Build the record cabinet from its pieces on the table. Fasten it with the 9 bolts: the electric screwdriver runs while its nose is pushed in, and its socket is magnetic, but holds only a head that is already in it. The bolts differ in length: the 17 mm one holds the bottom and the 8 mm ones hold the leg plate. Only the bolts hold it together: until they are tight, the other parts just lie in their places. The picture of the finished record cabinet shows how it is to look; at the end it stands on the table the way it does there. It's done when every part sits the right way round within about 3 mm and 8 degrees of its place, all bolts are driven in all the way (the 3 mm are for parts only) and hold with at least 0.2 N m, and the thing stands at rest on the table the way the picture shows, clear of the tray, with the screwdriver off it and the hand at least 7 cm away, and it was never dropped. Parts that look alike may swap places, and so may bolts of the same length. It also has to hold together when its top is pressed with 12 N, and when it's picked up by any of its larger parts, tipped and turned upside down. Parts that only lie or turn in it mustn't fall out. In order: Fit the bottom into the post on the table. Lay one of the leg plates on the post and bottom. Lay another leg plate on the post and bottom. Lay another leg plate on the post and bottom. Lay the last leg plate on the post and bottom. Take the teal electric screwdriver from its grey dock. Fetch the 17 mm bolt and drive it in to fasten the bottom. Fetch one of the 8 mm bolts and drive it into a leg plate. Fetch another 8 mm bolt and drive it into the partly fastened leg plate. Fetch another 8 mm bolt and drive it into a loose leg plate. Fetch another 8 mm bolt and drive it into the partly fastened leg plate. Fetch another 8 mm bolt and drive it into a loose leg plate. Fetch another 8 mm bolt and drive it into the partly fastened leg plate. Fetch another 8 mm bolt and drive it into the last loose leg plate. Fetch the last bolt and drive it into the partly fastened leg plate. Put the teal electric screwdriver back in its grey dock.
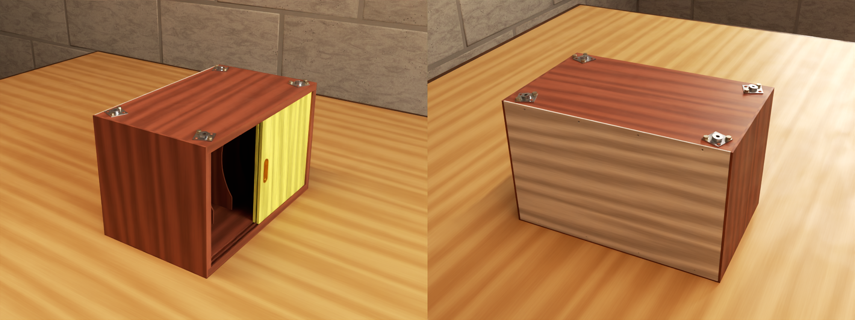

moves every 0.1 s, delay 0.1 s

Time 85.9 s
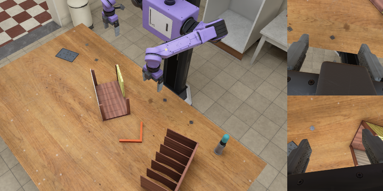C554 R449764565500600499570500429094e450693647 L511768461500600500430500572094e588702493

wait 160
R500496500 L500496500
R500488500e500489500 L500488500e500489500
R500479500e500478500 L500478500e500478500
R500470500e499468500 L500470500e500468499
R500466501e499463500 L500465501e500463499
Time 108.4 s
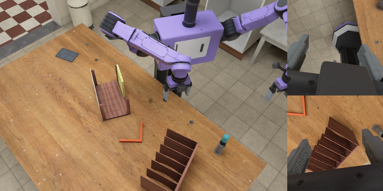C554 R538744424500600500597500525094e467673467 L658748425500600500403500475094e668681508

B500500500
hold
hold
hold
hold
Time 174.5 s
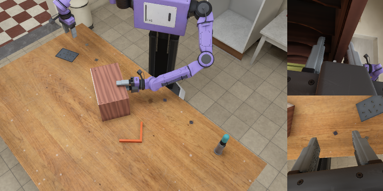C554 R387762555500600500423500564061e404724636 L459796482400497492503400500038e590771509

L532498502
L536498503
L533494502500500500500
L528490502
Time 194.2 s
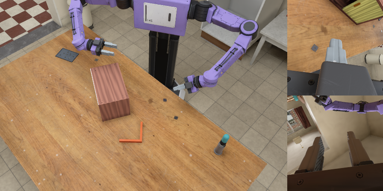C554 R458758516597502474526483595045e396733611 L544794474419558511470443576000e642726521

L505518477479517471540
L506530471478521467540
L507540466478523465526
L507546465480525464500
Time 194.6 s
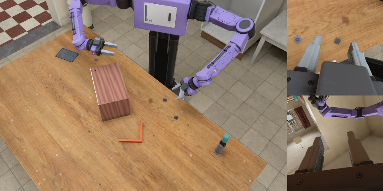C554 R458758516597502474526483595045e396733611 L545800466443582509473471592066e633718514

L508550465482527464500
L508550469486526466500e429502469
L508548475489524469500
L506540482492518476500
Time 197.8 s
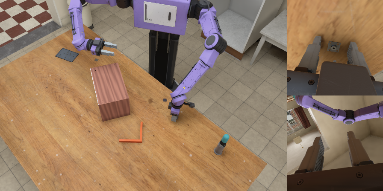C554 R458758516597502474526483595045e396732610 L547839453500600500530500596048e593729497

L500501500500500500497
L500500501
L500500500500500500497
hold
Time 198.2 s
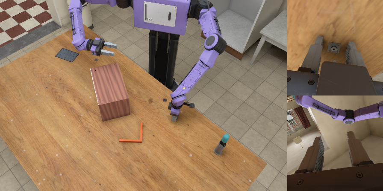C554 R458758516597502474526483595045e396732610 L547839453500600500530500595042e593729497

L500500500500500500497
hold
L500500501500500500497
hold
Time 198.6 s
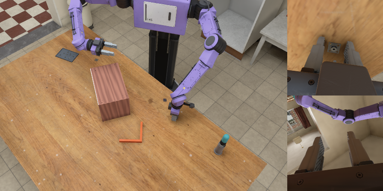C554 R458758516597502474526483595045e396732610 L547839454500600500530500595036e593729497

L500500500500500500497
hold
L500500500500500500497
hold
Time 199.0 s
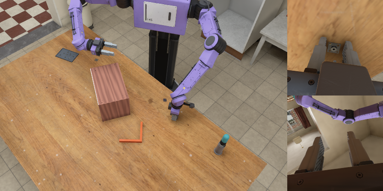C554 R458758516597502474526483595045e396732610 L547839453500600500530500595030e593729497

L500500500500500500497
hold
L500499500500500500497
hold
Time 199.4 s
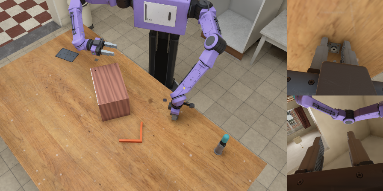C554 R458758516597502474526483595045e396732610 L547839453500600500530500595024e593729497

L500500500500500500497
hold
L500500500500500500497
hold
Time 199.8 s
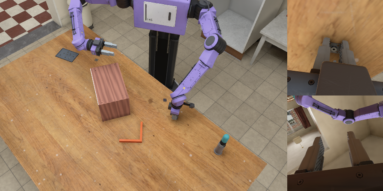C554 R458758516597502474526483595045e396732610 L547839453500600500530500595018e593729497

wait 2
L500501500
L500502500
hold
L501502500
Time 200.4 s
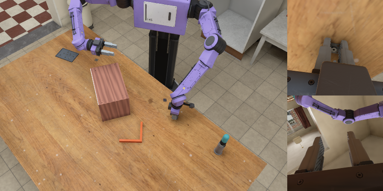C554 R458758516597502474526483595045e396732610 L547840454501600500530500595018e593729497

hold
L500502500
hold
L500502500
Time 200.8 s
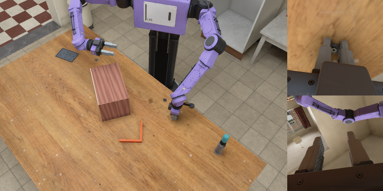C554 R458758516597502474526483595045e396732610 L547840454501600500530500595018e592730497

L500502500
L500500500
hold
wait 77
L500500500500500500497
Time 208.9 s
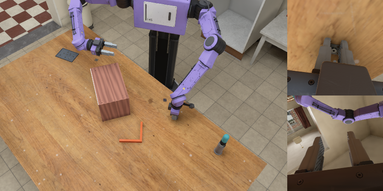C554 R458758516597502474526483595045e396732610 L547840453501600500530500595018e592730497

hold
L500500500500500500497
hold
L500500500500500500497
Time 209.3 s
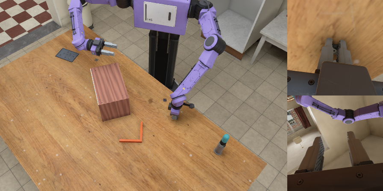C554 R458758516597502474526483595045e396732610 L547840453501600500530500595012e592730497

hold
hold
hold
R500500500500500501500
R498499501501500504500
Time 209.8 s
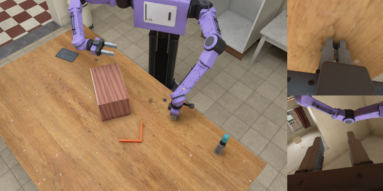C554 R458758516597502474526483595045e396732610 L547840453501600500530500595010e592730497

R495500502503500510500
R491503503505500518500 L500499500
R486508505507500527500 L500498500
R480512506509500535500 L501496500
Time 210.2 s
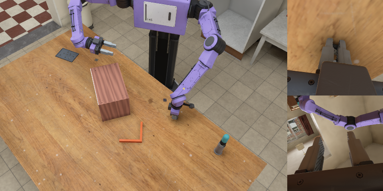C554 R457759517595515475528483595045e396731612 L547840453501600500530500595010e592730497

R477514506511500539500 L501492501
R477512505511500539500 L501484501
R479508504510501536500 L500473501
R485504503507501528500 L500460499
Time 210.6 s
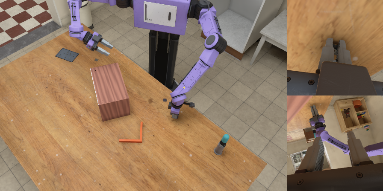C554 R450763519581555479534486593045e396729614 L547837454500600500530500595010e593728497

R491501502505501520500 L501450500
R496500501 L500442500e517464507
L500439500
L500437500500500500500
